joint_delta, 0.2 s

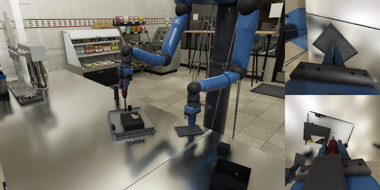R joints 3 22 91 1 -102 -3, 601 -245 230, 19 0 -98, 0 -100 0, 36. L joints -17 -5 91 0 -87 -73, 389 122 38, 0 0 -100, 100 1 0, 9. Torso joints 778. Base. Camera 1241 693 597, -61 -72 -35, -76 65 -3

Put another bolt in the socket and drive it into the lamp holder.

R500500503500498500464 L500499501500500501501
